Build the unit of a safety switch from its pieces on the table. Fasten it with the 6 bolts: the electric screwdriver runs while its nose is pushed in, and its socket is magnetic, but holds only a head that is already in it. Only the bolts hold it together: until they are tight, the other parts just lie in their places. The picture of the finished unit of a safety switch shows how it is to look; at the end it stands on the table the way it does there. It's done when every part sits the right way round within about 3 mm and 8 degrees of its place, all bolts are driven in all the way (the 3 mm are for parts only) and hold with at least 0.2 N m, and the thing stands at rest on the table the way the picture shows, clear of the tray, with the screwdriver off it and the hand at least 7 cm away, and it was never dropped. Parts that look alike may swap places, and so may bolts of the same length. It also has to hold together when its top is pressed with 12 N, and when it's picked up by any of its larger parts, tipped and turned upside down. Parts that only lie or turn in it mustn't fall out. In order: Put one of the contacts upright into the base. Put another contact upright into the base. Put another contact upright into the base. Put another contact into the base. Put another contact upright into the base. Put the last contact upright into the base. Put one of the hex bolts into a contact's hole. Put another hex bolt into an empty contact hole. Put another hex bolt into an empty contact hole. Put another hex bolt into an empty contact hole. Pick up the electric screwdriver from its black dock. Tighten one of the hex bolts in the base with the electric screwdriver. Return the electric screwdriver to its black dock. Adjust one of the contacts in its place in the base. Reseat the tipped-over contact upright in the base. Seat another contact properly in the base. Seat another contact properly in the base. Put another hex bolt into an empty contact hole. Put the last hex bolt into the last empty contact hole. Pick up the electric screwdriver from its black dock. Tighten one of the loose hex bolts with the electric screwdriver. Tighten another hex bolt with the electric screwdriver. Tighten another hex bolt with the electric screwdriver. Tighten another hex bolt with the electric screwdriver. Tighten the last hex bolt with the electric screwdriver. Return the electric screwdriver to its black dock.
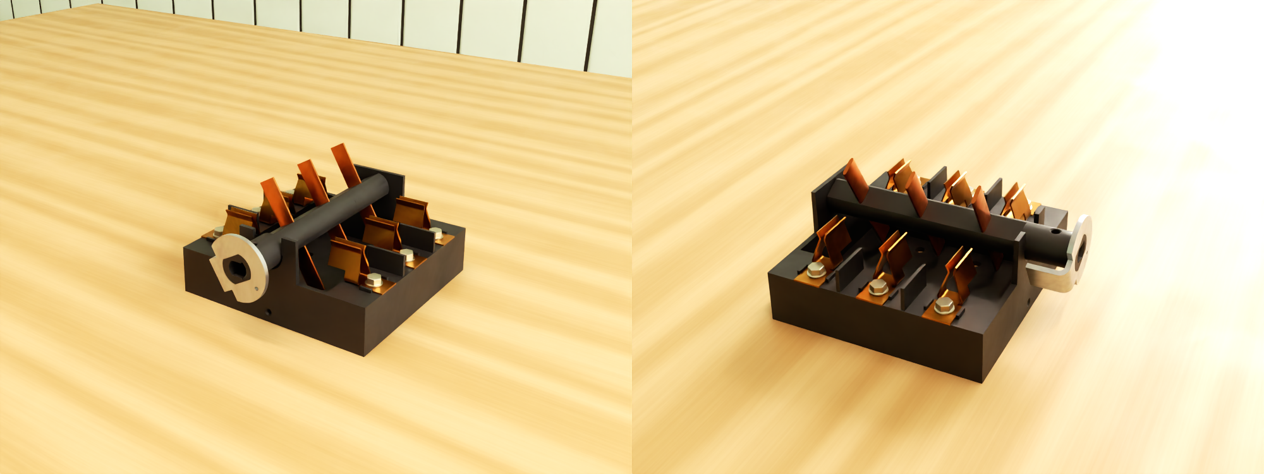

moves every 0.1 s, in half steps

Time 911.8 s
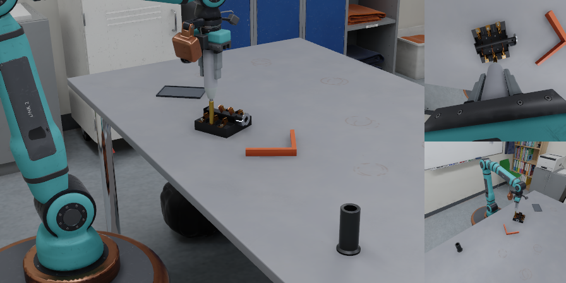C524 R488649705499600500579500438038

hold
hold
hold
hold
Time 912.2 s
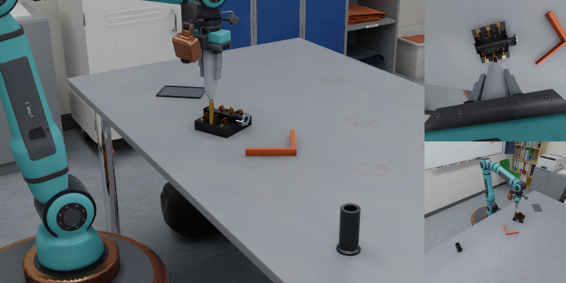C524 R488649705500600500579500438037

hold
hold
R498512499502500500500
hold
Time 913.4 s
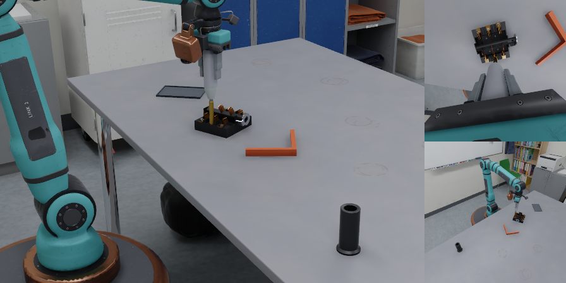C524 R488649705500600500579500439038

hold
hold
hold
hold
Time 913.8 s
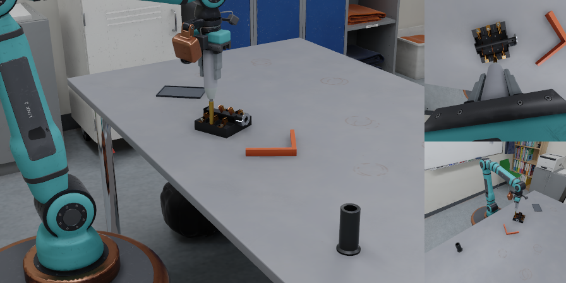C524 R488649705500600500579500439038

hold
hold
hold
R500512498502500501500
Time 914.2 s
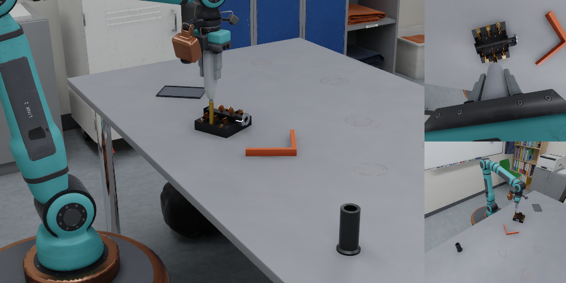C524 R488649705500600500579500439038

R505510495505500505500
R510510491509500510500
R517510486512500516500
R520510483515500519500
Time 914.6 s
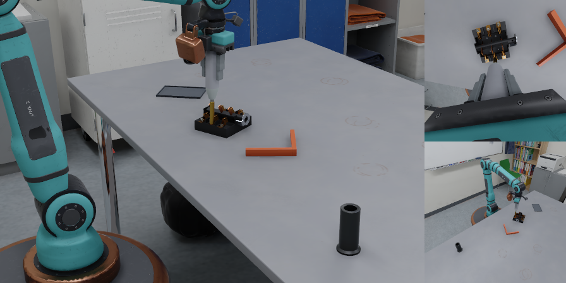C524 R489649704496600503579505439038

R522512480517500520500
R521512478517500520500
R521512478517500520500
R521514478517500520500
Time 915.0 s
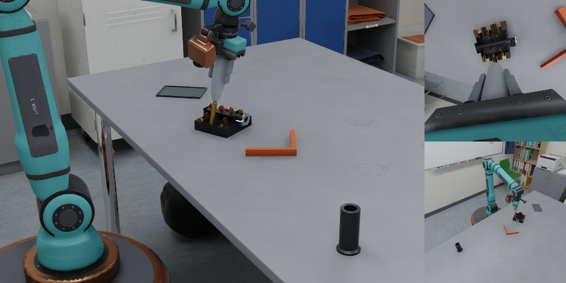C524 R494650700482597514577523440038

R523514478517500520500
R525514477517500520500
R526512479515500519500
R524508480512502516500
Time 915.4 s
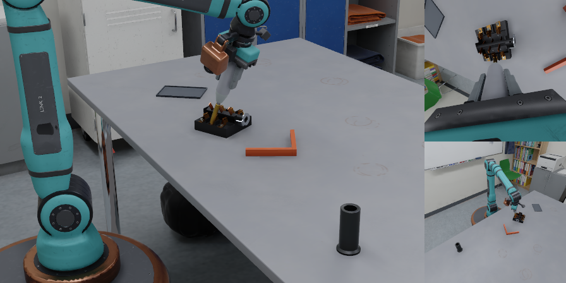C524 R498651697469592525573540444038

R517500486506502509500
R508496492503500503500
R503492495
R500488498500500498500
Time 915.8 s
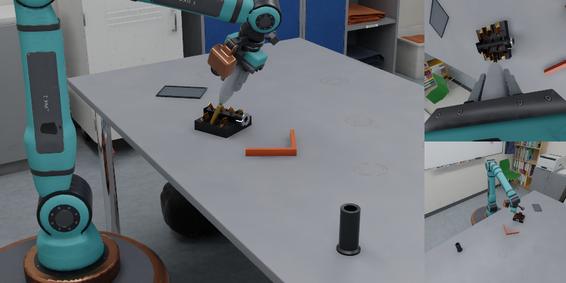C524 R501651695464589528570546445038

R496482501500500498500
R494476501499500496500
R491474504496500493500
R483472508493500487500
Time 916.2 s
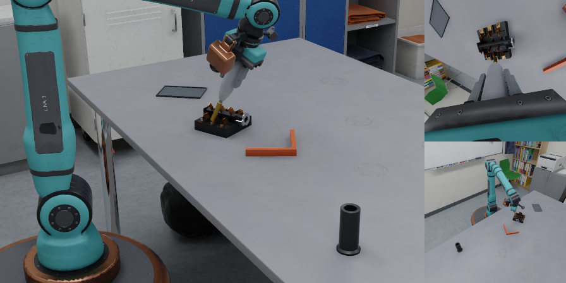C524 R501649695465590528571545445038

R471462517485500481500
R456454529479500472500
R434454541473500463500
R417464547470500460500
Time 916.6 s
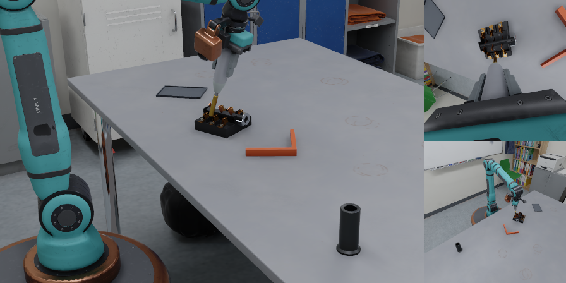C524 R496644699476595518575530442038

R411484542473500463500
R420500534479500472500
R443512520487500482500
R466514512
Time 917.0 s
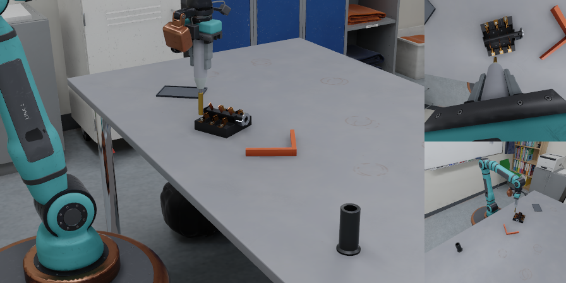C524 R480642706498600502579503439038

R484510504
hold
hold
hold
R498494499500500498500
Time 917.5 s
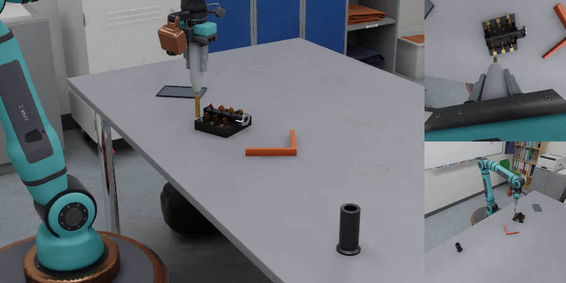C524 R479644707499600501579502439038

hold
hold
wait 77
R500496500
R503498503
